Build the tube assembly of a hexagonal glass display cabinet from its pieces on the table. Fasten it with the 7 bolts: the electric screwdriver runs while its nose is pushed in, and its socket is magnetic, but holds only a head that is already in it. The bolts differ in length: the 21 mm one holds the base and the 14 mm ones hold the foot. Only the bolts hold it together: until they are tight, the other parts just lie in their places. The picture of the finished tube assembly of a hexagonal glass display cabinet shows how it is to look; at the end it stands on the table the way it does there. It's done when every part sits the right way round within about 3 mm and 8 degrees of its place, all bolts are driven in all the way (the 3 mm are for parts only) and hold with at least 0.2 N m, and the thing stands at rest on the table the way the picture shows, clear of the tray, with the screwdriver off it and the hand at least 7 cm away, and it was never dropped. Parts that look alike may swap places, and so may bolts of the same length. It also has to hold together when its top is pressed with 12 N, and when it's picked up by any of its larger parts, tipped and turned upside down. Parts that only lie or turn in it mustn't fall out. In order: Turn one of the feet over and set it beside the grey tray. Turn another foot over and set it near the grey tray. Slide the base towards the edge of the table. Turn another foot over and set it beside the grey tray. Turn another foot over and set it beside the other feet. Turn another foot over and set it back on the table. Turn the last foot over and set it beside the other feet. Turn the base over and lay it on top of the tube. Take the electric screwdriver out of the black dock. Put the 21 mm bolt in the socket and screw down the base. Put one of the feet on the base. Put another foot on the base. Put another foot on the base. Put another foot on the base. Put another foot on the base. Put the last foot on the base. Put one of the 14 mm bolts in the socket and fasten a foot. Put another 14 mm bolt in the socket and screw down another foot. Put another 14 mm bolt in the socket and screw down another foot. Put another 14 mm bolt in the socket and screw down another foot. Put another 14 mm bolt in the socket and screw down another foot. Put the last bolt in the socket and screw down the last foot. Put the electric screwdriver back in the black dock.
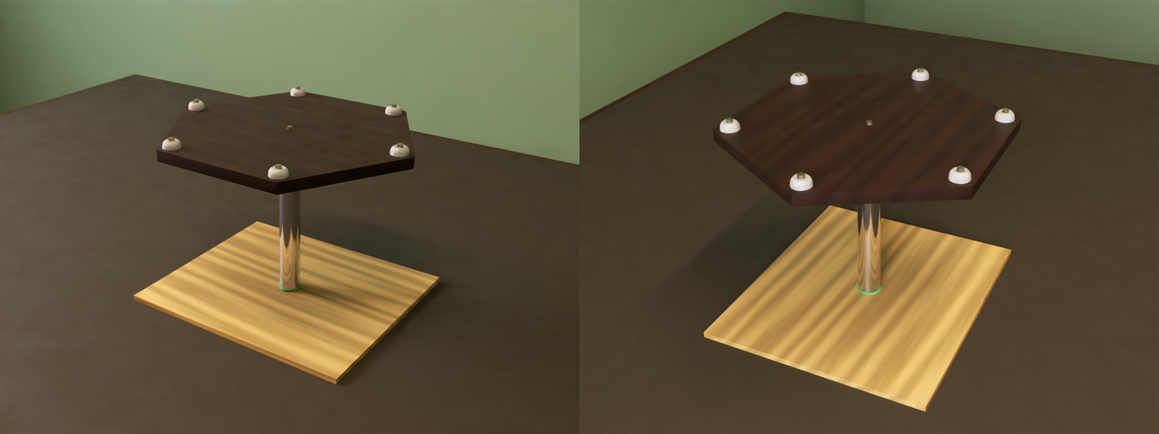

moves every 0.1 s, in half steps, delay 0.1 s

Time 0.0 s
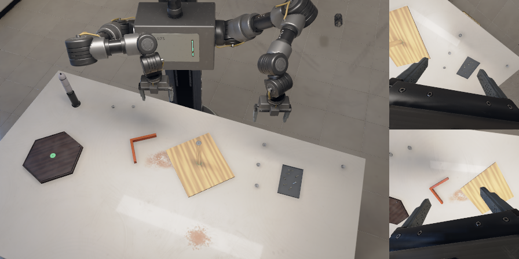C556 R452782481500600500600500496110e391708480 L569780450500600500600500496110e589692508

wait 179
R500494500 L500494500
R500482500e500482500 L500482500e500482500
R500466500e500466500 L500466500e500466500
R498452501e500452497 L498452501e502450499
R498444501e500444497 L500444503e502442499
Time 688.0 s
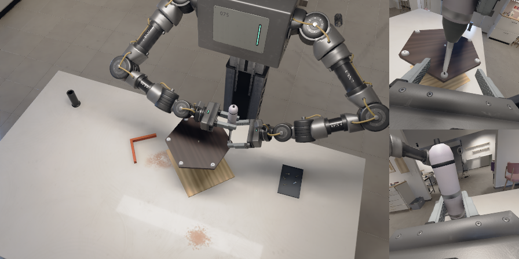C556 R534762434595500468468499405034e420752498 L529791440410538521523500597100e651741425

hold
hold
hold
hold
hold
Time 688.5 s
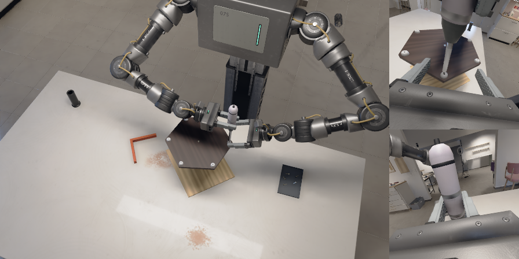C556 R534762434595500468468499405034e420752498 L529791440410538521523500597100e651741425

hold
hold
hold
hold
hold
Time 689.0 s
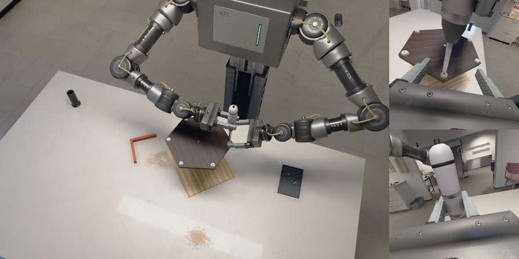C556 R534762434595500468468499405034e420752498 L529791440410538521523500597100e651741425

hold
hold
hold
hold
R500500500
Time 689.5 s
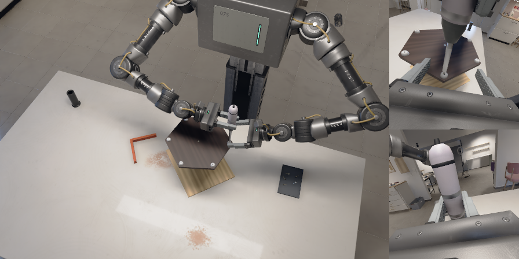C556 R534762434595500468468499405034e420752498 L529791440410538521523500597100e651741424

R501496502
R500494503
hold
hold
hold
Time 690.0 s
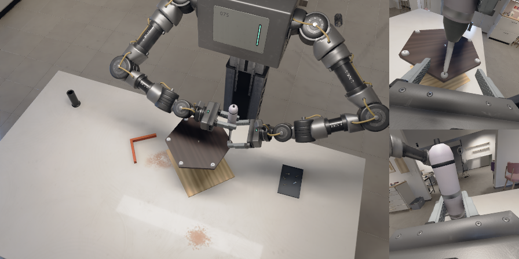C556 R534761434595500468468499405034e420752498 L529791440410538521523500597100e651741424

R500502500
hold
R500504500
R498502501
R498502501
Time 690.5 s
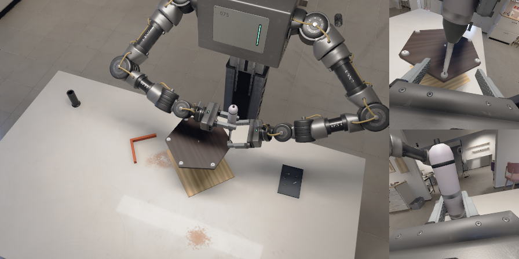C556 R534762434595500468468499405034e420752498 L529791440410538521523500597100e651741425

hold
hold
hold
hold
hold
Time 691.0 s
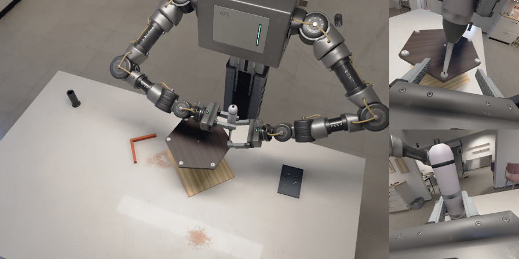C556 R534762434595500468468499405034e420752498 L529791440410538521523500597100e651741425

hold
hold
hold
hold
hold
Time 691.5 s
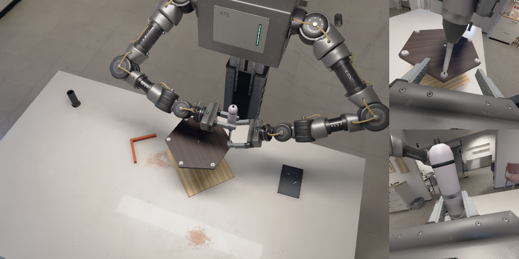C556 R534762434595500468468499405034e420752498 L529791440410538521523500597100e651741425

hold
hold
hold
R500498500
R500494500
